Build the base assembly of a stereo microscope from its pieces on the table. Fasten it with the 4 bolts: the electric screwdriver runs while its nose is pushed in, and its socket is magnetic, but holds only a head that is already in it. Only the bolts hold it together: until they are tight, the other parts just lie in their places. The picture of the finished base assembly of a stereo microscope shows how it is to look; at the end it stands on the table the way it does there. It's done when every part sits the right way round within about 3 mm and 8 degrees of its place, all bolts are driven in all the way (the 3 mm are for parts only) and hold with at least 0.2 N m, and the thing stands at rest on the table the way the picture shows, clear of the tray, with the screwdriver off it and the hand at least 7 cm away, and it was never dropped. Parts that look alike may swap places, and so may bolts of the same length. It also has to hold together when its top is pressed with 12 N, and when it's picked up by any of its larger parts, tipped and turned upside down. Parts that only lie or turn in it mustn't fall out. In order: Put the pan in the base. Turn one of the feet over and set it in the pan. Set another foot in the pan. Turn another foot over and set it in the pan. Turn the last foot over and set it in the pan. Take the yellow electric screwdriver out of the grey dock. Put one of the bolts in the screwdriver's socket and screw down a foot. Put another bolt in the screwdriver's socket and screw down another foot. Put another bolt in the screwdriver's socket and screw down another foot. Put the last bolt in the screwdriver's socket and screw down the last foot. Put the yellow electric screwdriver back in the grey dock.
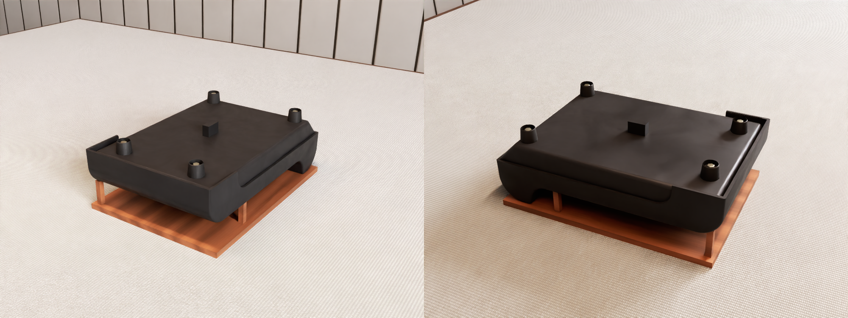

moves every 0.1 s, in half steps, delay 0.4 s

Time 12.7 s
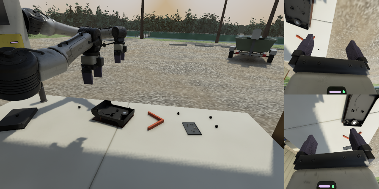C523 R445555415499600500513500599094e421527338 L462553510500600500513500599094e393513554

Re494482498 Le498478499
Le499480497
R500498500
Re496488499 Le498484499
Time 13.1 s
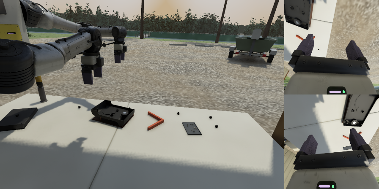C523 R445556415499600500513500599094e419522338 L462553510500600500513500599094e393507554

hold
Le498486499
hold
hold
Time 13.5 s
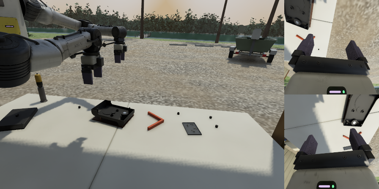C523 R445556415499600500513500599094e418519338 L462553510500600500513500599094e393503553

hold
hold
hold
R500498500 L500498500
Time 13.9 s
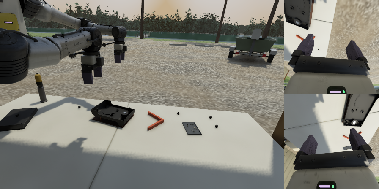C523 R445555415499600500513500599094e417517338 L462552510500600500513500599094e392500553

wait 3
B500500501
B502500505
B504500511
B507500518
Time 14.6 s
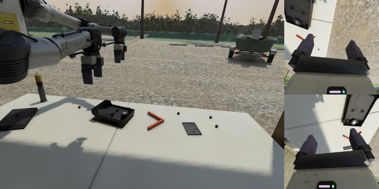C523 R445555415499600500513500599094e417517338 L462552510500600500513500599094e392500553

B509500524
B512500529
B514499534
B517498540
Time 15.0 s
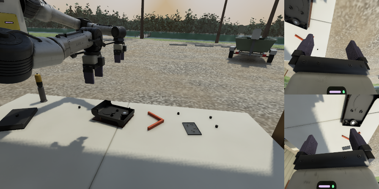C523 R446555417499600500511500599094e419517339 L461552513500600500511500599094e391500554

B519498545
B522497550
B525496554
B528494559
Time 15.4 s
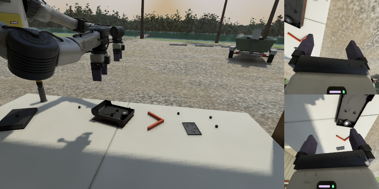C523 R451555427499600500501500600094e431517346 L456552524500600500501500600094e384500558

B530492563
B533490567
B535487571
B537484574
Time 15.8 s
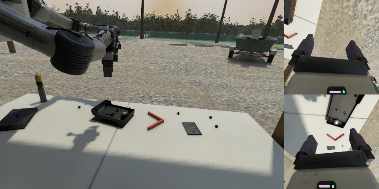C523 R458555443499600500486500599094e450517360 L448552540500600500486500599094e371500562

B538481576
B539478578
B539475581
B539471582
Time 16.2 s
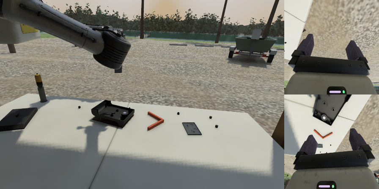C523 R465555463499600500465500594094e473517380 L435552556501600500465500594094e355500561

B538468583
B537465584
B534462584
B531460584
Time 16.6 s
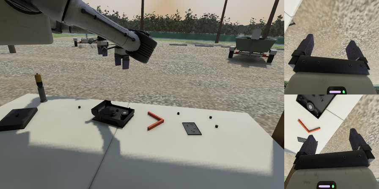C523 R469555483499600500443500582094e497517404 L418552566501600500443500582094e339500553

B529459584
B526459583
B522458581
B518458579
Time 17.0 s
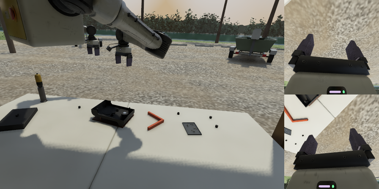C523 R470555499499600499424500565094e517517431 L399552566501600500424500565094e326500534

B515459577
B512461575
B509463572
B506465568
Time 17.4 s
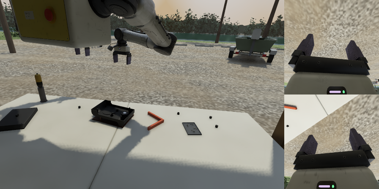C523 R465555509500600499410500544094e528517456 L380552556501600500410500544094e318500507

B504468565
B502471561
B501474556
B500477551
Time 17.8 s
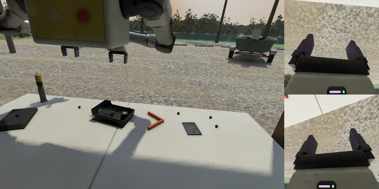C523 R458555512500600499403500523094e532517476 L364552538500600500403500523094e315500477

B498480547
B498482542
B498485537
B498488531
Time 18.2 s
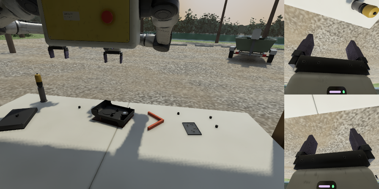C523 R450555511500600499400500504094e529517489 L353552520500600500400500505094e316500450

B498490525
B498493519
B499495514
B500497508
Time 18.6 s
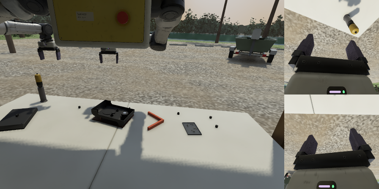C523 R444555508500600499400500492094e525517497 L346552505500600500400500492094e319500430

hold
hold
hold
hold
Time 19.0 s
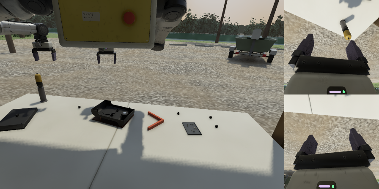C523 R441555506500600499401500487094e522517500 L344552498500600500401500487094e321500420

hold
hold
hold
hold
hold
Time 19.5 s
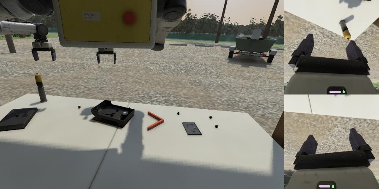C523 R441555506500600499401500487094e522517500 L344552498500600500401500487094e321500419

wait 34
L498502496
L494508487
L489518473500498500500
L480534458
L474550445500498500460
L471560438500496500460
L471564438500496500460
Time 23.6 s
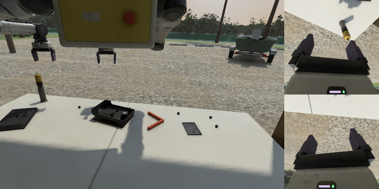C523 R441555506500600499401500487094e522517500 L343553496500600500401500487094e321500418

L472566441
L472568441500496500460
L471570438500496500460
L471570438500498500460
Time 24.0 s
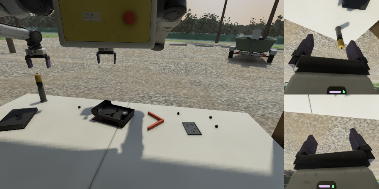C523 R441555506500600499401500487094e522517500 L338563485500600500401500484094e318496409

L471568438500498500461
L470568440500496500500
L472570441500496500500
L473574442500496500500
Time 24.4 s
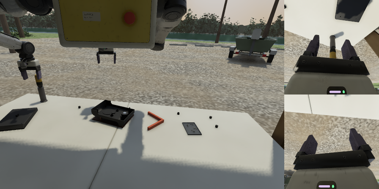C523 R441555506500600499401500487094e522517500 L332578472500600500402500482061e317494401

L472574444
L476574446500496500500
L478572453
L484566463
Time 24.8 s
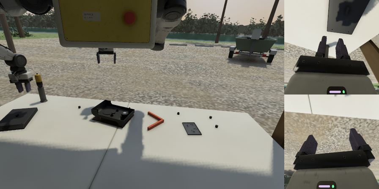C523 R441555506500600499401500487094e522517500 L325594458500600500402500479025e317494398

L489556476
L493542488499498502500
L496526495
L500514500
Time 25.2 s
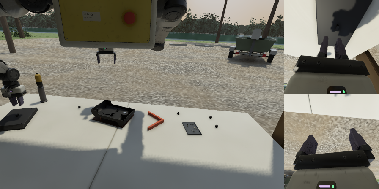C523 R441555506500600499401500487094e522517500 L320610447501600500403501477022e319500397

hold
L500500500
hold
hold
